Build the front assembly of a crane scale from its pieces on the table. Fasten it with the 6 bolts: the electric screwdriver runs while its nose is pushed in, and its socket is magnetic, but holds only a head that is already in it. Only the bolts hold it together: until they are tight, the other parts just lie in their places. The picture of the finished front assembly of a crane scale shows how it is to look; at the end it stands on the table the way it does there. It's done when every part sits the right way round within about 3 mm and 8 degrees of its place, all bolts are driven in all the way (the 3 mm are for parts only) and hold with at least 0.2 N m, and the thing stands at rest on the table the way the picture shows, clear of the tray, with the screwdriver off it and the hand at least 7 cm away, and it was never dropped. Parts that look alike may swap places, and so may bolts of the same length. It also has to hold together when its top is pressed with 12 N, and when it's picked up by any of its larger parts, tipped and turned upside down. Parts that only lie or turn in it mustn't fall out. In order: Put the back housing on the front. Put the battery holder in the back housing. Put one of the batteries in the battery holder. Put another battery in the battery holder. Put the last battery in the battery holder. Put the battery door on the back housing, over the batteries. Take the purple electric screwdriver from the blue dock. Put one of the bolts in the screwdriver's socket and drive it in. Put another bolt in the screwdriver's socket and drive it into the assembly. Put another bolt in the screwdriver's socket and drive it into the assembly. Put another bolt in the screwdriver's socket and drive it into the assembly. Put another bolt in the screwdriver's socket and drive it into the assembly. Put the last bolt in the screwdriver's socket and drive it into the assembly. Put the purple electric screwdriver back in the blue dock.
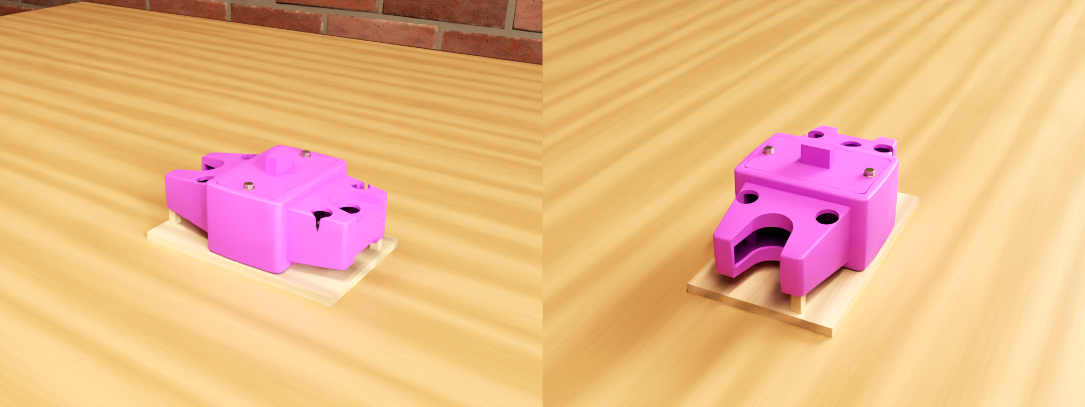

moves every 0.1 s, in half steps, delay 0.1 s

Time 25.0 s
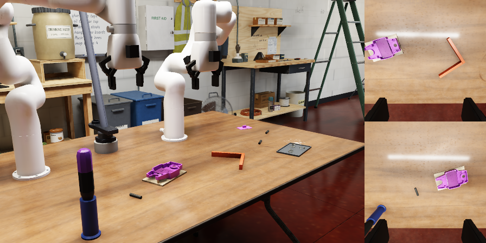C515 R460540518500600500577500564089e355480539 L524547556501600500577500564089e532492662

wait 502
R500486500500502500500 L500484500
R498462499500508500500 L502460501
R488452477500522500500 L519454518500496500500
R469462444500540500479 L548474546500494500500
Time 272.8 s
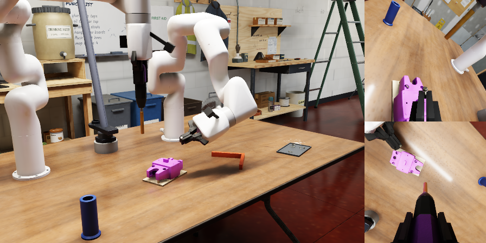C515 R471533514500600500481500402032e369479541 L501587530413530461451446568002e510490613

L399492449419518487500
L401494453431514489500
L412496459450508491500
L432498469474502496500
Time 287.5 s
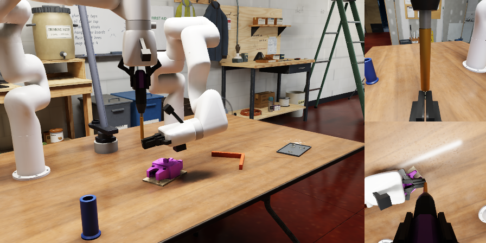C515 R471538515499600500405499470032e368479542 L473585517410514459459500591002e505494605

hold
hold
hold
hold
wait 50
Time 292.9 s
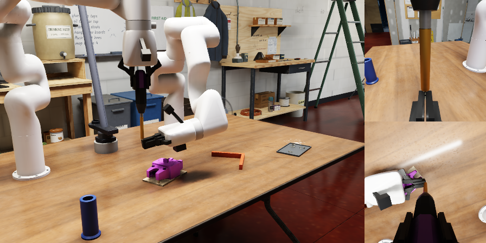C515 R471538515499600500405499470032e368479542 L473585517410514459459500591002e505494605

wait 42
R500500500
R500498500
R500494503
R502490501
R502482501
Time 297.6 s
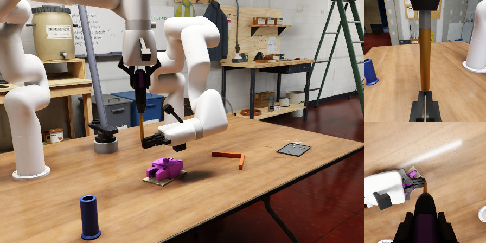C515 R471537515499600500405499470032e368479542 L473585517410514460459500591002e505494605

R502476501
R501476498
hold
hold
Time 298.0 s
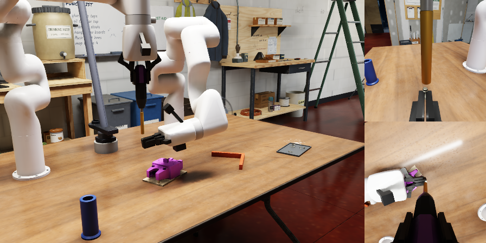C515 R471533516500600500405500470032e368479542 L473585517410513459459500591002e505494605

L500502500
hold
hold
hold
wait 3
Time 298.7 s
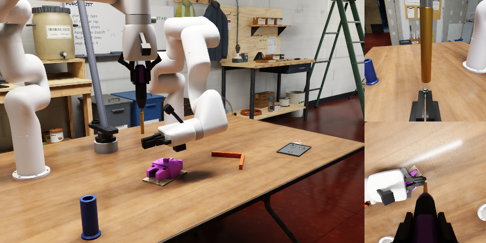C515 R471534516500600500405500470032e368479542 L473585517410513459459500591002e505494605

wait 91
L500500500499500502500
L500500500498500506500
L499502502498500509500
L499502502495500509500
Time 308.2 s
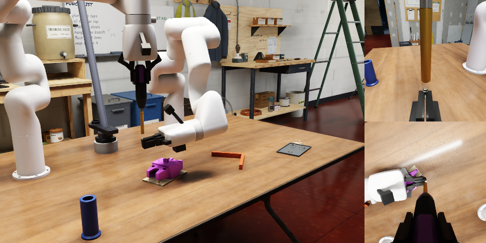C515 R471534516500600500405500470032e368479542 L473585517409511459459500591002e505495604

hold
hold
hold
L500500500502500501500
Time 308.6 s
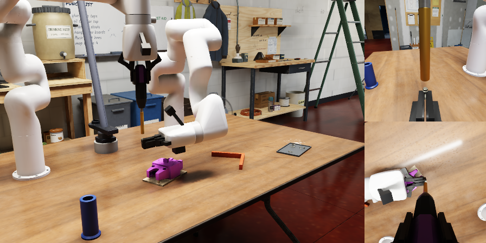C515 R471534516500600500405500470032e368479542 L473585517409507459459500591002e506496603

hold
hold
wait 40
R498500499500502500500
R498504499500508500500
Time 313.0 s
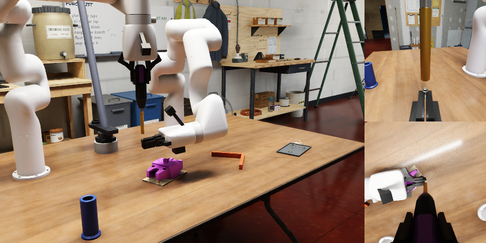C515 R471534516500600500405500470032e368479542 L473585517409507459459500591002e506496603

R498508499500514500500
R500512500500518500500
R500512500500516500500
R500510500500510500500 L500498500
